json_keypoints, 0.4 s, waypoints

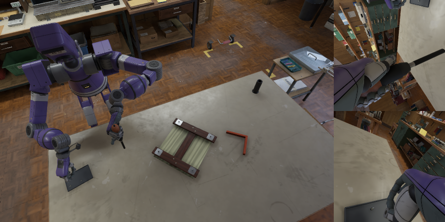R 575 -193 73, 6 6 -100, 85 -53 2, 0, tips 18 40 106, 19 53 108, 6 44 64, -10 42 57. L 629 145 313, 85 36 -38, -36 93 9, 0, tips 65 -96 79, 21 -29 72, 5 -25 64, -11 -25 58. Base. Camera 1136 202 1119, -58 19 -79, 37 93 -5
{"right": {"points": [567.4, -200.2, 192.3, 566.4, -188.0, 72.5, 583.3, -198.6, 72.9], "thumb": [17.7, 40.2, 106.1], "index": [19.5, 52.8, 107.8], "middle": [6.4, 44.4, 63.9], "ring": [-10.0, 42.3, 56.9]}, "left": {"points": [526.3, 101.7, 357.6, 625.2, 154.5, 313.5, 632.3, 135.9, 311.7], "thumb": [65.2, -95.6, 79.0], "index": [21.3, -29.4, 71.8], "middle": [5.4, -25.5, 64.1], "ring": [-10.9, -24.5, 57.6]}, "base": [0.0, 0.0, 0.000]}

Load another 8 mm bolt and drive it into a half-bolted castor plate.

{"right": {"points": [562.7, -169.9, 236.0, 559.5, -169.1, 115.6, 579.3, -171.2, 116.7], "thumb": [17.8, 43.0, 104.9], "index": [19.2, 49.8, 106.2], "middle": [6.3, 44.5, 63.9], "ring": [-10.0, 41.6, 57.5]}, "left": {"points": [535.9, 87.0, 366.1, 634.2, 130.2, 311.5, 639.8, 111.1, 310.2], "thumb": [64.3, -96.3, 79.8], "index": [21.4, -29.6, 68.6], "middle": [5.7, -28.9, 60.6], "ring": [-11.6, -27.4, 53.1]}, "base": [-0.1, 0.1, 0.000]}
